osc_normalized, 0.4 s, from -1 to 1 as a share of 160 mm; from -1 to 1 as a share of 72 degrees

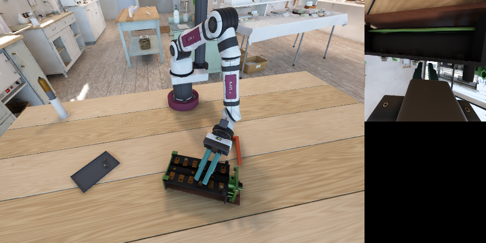R 520 -37 92, 72 -62 -30, 65 76 0, 15. Camera 762 -117 539, -74 10 -66, 17 98 -4

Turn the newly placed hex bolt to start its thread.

[-0.002, -0.007, 0.045, 0.102, 0.118, -0.003, 0.55]
